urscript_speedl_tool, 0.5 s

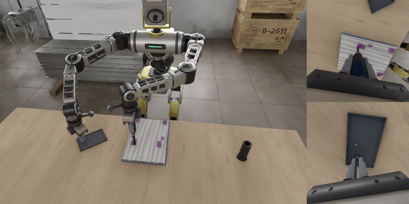R -403 800 683, 0 100 1, 76 1 -64, 8. L -119 684 647, 0 100 0, 13 0 99, 31. Base. Camera 1590, -2 63 77, 100 3 0

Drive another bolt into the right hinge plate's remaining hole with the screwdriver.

speedl(in_tool([-0.001, -0.001, 0.031, 0.01, -0.01, 0.00]), a=5) # right
rq_move(209) # right
speedl(in_tool([-0.006, 0.001, -0.146, 0.00, 0.00, 0.00]), a=5) # left
rq_move(254) # left
set_base([0.000, 0.000, 0.000])
